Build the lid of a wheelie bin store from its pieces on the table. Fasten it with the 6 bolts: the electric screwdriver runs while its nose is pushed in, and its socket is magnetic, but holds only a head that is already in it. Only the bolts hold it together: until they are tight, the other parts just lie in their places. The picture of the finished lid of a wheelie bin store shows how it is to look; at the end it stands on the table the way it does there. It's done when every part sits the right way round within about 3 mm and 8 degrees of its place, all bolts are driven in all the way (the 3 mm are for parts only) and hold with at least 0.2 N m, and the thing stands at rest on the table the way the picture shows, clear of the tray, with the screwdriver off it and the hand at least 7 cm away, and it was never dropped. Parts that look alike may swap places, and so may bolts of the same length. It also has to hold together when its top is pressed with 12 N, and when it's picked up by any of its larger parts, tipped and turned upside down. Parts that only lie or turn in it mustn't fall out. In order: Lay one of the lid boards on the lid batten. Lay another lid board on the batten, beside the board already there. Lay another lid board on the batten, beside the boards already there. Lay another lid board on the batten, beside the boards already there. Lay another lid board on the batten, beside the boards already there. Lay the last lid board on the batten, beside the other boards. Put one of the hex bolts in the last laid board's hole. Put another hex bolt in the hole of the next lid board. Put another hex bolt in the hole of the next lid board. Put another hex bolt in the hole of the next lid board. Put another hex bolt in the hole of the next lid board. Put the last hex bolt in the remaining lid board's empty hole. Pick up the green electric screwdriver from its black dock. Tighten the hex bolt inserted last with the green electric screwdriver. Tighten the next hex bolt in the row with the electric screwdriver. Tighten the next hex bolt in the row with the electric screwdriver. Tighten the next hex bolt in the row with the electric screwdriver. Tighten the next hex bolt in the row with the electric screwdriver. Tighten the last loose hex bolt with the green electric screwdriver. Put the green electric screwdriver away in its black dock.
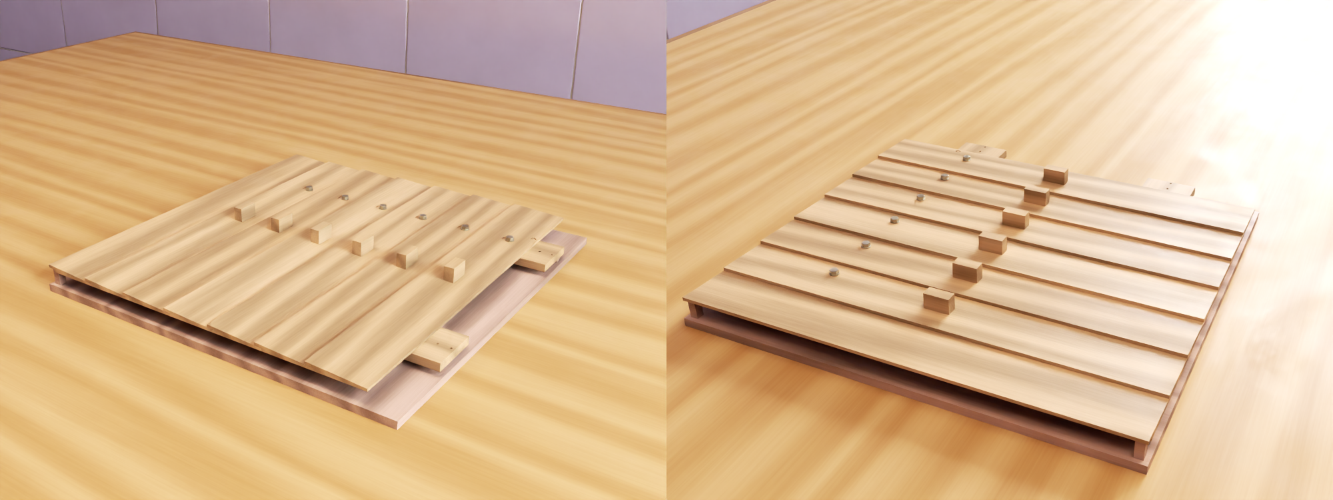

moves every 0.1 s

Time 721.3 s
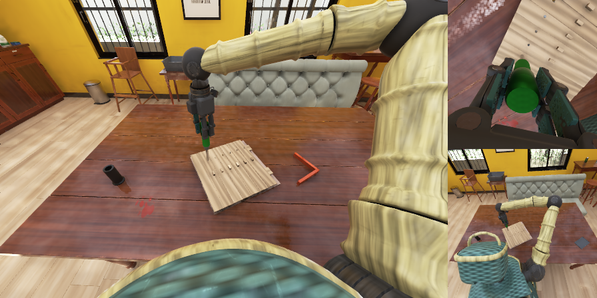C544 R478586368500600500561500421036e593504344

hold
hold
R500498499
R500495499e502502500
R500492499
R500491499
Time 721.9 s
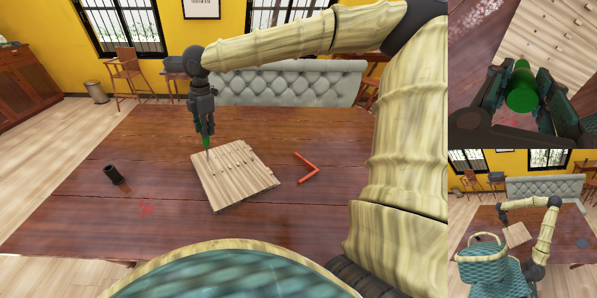C544 R478584368501600499561499421036e593505343

R500493500500502500500
R499496500500505500500
R498498500500510500500
R498498500500515500500
R497496499501518500500e496492496
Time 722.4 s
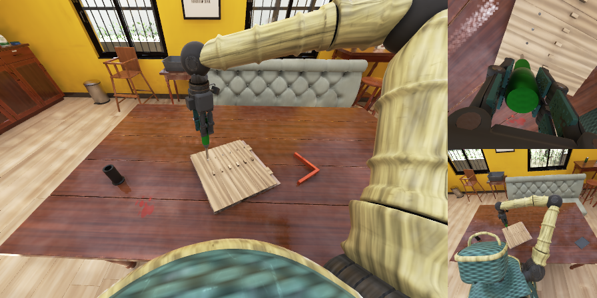C544 R477583368500600499549499413036e592502342

R498495500501519500500
R498496500500518500500
R498496500499518500500
R498496500500515500500
R498498500500510500500
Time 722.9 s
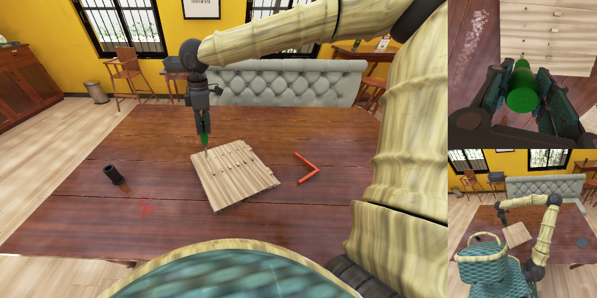C544 R476581368500600499518499402036e590497339

R499498499500505500500
hold
hold
R500499500
hold
hold
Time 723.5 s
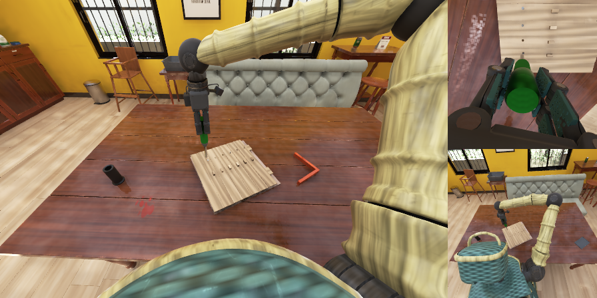C544 R476581368500600499514499401036e590496339

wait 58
R502501499
R505504499
R505505499e505505502
R502505499
R500505500
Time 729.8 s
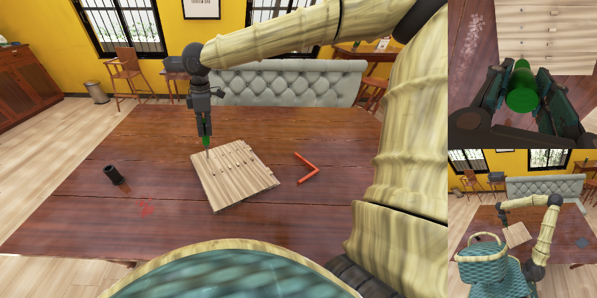C544 R478584368500600499514499401036e591498339

R499504500
R499503499
R499502499
R500501499
R500501500
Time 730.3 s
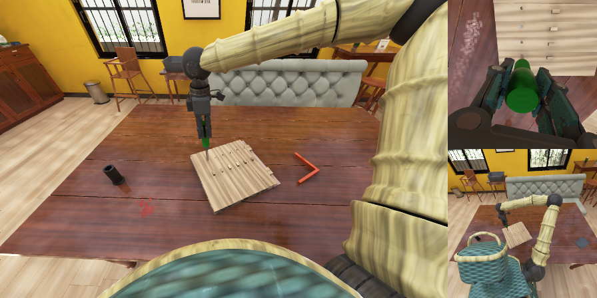C544 R478586368500600499514499401036e591498340

hold
R500500501
hold
hold
R500501500
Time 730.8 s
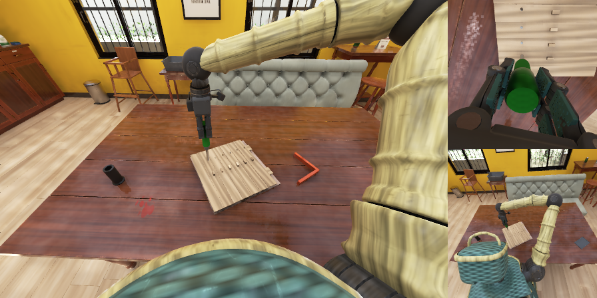C544 R478586368500600499514499401036e591498340

hold
hold
R499501499
hold
hold
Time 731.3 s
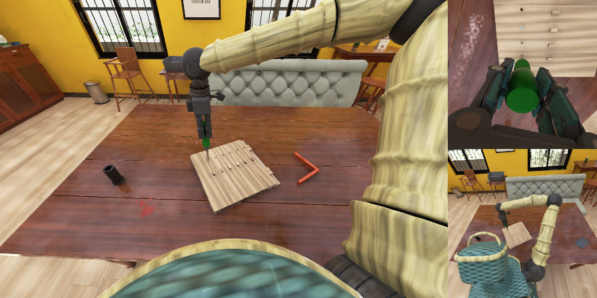C544 R478586368501600500514500401036e590498340

hold
hold
hold
hold
hold
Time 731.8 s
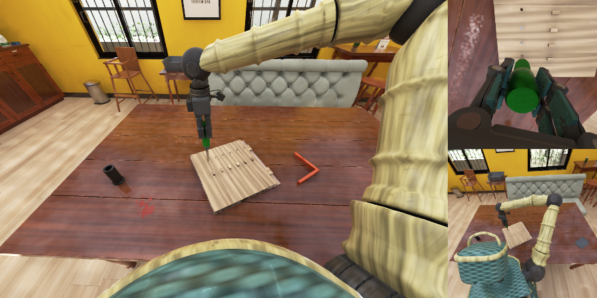C544 R478586368501600500514500401036e590498340

hold
hold
hold
hold
hold
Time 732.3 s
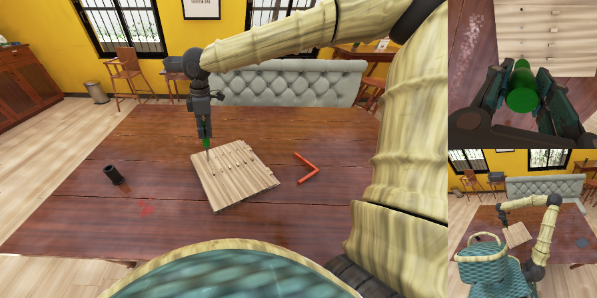C544 R478586368501600500514500401036e590498340

hold
hold
hold
hold
hold
